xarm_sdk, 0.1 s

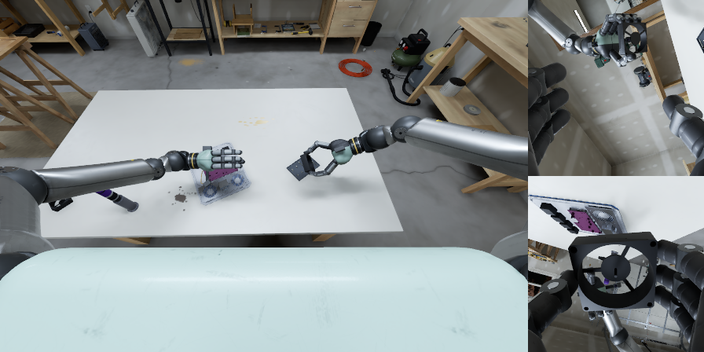R 504 -183 197, -2 81 -58, -91 -25 -32, 63, tips 0 -41 145, 23 40 147, 0 40 147, -23 40 146. L 490 90 231, 1 -100 -1, 49 1 -87, 83, tips 0 52 145, 23 -50 147, 0 -50 147, -23 -50 147. Base. Head 0 60. Camera 121 -1 763, 50 0 -87, 0 -100 0
right.set_servo_cartesian([504.4, -182.8, 197.1, -151.1, 48.5, -52.2])
right.set_gripper_position(428)
right.move_thumb(0.0, -41.2, 144.7)
right.move_index(23.0, 40.0, 146.7)
right.move_middle(0.0, 40.0, 146.7)
right.move_ring(-23.0, 39.8, 146.3)
left.set_servo_cartesian([490.1, 89.7, 230.9, -90.5, 29.6, -179.5])
left.set_gripper_position(562)
left.move_thumb(0.0, 51.5, 144.7)
left.move_index(23.0, -49.8, 147.0)
left.move_middle(0.0, -49.5, 146.9)
left.move_ring(-23.0, -50.0, 146.7)
base.move(0.0, 0.0, 0.0)
head.move(-0.1, 60.1)

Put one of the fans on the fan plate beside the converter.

right.set_servo_cartesian([501.6, -142.2, 204.3, -141.5, 53.1, -44.3])
right.set_gripper_position(327)
right.move_thumb(0.0, -30.4, 143.7)
right.move_index(23.0, 35.3, 146.2)
right.move_middle(0.0, 35.3, 146.3)
right.move_ring(-23.0, 34.4, 146.5)
left.set_servo_cartesian([490.3, 90.0, 230.6, -90.5, 29.6, -179.5])
left.set_gripper_position(567)
left.move_thumb(0.0, 51.7, 144.6)
left.move_index(23.0, -50.2, 146.9)
left.move_middle(0.0, -50.5, 146.8)
left.move_ring(-23.0, -50.6, 146.6)
